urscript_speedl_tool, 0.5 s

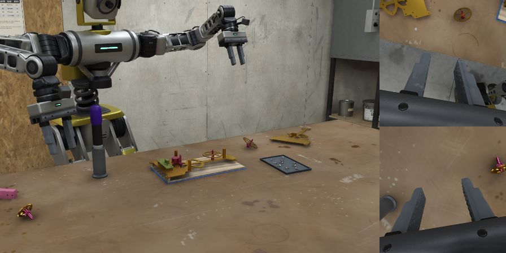R -328 305 963, 21 97 -13, -51 -1 -86, 50. L 192 149 1584, 21 90 -37, -87 0 -50, 33. Base. Camera 450, 0 25 97, 100 1 0

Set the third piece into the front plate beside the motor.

speedl(in_tool([-0.067, 0.196, 0.036, 0.03, 0.12, -0.01]), a=5) # right
rq_move(138) # right
speedl(in_tool([0.000, 0.000, 0.000, 0.00, 0.00, 0.00]), a=5) # left
rq_move(178) # left
set_base([0.000, 0.000, 0.000])
